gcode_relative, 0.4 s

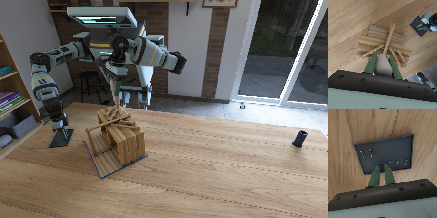R 577 -158 789, 0 0 -100, -90 -43 0, 14. L 565 197 1104, 19 -16 -97, -65 -76 0, 33. Base. Camera 1211 565 1468, -82 -18 -54, -21 98 0

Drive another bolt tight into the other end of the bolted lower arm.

T1 G91 G1 X-2.2 Y4.1 Z-7.6
T2 G91 G1 X0.0 Y0.0 Z0.0 A0.0 B0.0 C0.0 S0.2
